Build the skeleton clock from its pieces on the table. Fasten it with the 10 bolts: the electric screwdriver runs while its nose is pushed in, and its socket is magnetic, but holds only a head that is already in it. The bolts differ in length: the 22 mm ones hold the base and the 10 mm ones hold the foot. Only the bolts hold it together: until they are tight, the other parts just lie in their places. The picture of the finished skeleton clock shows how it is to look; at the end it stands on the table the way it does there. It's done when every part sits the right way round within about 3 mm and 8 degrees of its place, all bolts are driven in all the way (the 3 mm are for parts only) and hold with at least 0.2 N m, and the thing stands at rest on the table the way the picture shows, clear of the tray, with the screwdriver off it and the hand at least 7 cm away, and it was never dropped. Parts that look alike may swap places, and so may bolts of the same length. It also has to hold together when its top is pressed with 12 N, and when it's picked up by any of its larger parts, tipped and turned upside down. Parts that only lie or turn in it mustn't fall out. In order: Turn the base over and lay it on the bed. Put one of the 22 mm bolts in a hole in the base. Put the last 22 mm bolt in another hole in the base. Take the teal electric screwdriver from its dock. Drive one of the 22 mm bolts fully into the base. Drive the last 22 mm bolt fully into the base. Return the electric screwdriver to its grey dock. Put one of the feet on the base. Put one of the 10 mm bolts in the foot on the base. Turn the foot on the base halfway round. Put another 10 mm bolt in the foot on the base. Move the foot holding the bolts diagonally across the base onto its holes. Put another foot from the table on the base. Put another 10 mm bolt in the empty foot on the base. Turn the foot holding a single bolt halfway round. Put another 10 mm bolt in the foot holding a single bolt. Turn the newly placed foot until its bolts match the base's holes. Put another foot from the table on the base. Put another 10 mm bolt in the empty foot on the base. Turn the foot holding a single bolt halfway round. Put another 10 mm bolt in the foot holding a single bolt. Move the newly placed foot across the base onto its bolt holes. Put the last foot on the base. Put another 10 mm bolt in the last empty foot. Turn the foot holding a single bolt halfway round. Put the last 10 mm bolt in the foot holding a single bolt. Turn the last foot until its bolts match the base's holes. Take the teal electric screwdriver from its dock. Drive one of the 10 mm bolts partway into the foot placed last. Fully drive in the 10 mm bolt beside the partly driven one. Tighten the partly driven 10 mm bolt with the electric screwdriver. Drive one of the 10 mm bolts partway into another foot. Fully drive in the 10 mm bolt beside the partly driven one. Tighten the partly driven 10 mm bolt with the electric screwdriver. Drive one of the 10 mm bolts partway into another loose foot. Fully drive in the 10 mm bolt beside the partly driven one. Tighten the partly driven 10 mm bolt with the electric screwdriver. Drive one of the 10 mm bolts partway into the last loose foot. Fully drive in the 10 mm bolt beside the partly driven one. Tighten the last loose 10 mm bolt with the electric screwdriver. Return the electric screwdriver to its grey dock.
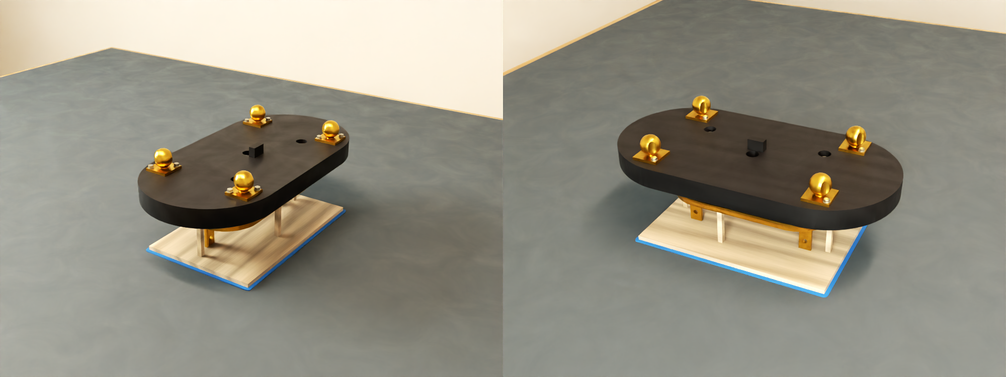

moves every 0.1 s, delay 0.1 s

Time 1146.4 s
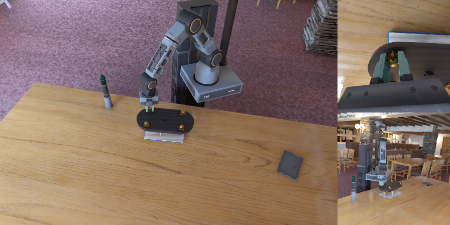C546 R476741486500600500599500512020e525633524

hold
hold
hold
hold
hold
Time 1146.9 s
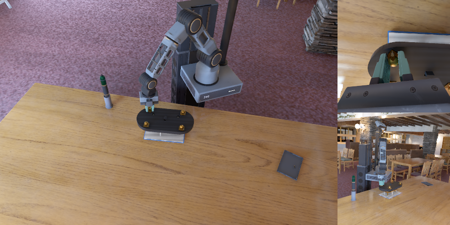C546 R476741486500600500599500512020e525633524

hold
R500497500
R500494500500499500500
R500493500500490500500
R500494500500479500500
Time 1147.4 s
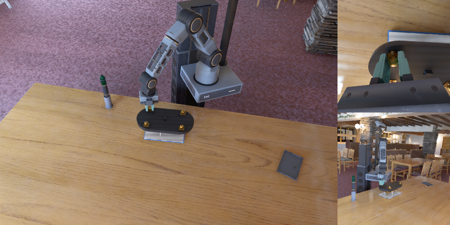C546 R476739486500600500599500515020e526633524

R500497500500471500500
R500499500500465500500
R500500500500462500500
R500500500500461500500
R500500500500462500500
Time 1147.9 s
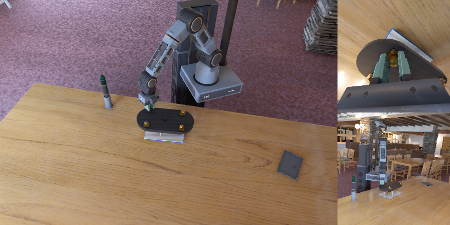C546 R476738486500600500572500570020e526632525

R500500500500462500500
R500499500500461500500
R500499500500462500500
R500500500500462500500
R500500500500462500500
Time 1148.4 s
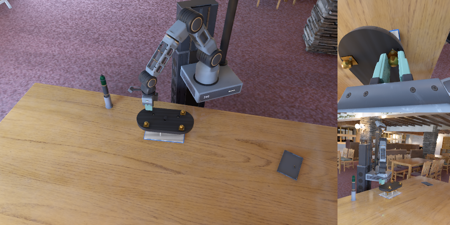C546 R476738486500600500506500600020e526632525

R500500500500461500500
R501499500500461500500
R501499500500461500500
R500500500500461501500
R500500500500461500500
